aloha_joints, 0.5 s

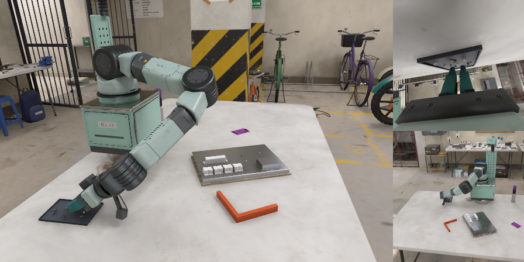R joints 13 96 -58 106 -141 -46 -82, 35 -397 790, -82 -2 -58, 3 -100 0, 12. Camera 550 -932 1271, -25 89 -37, 97 26 -2
[0.227, 1.675, -1.013, 1.846, -2.461, -0.801, -1.438, 0.13]

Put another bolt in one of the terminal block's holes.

[0.228, 1.690, -1.003, 1.830, -2.455, -0.801, -1.427, 0.10]
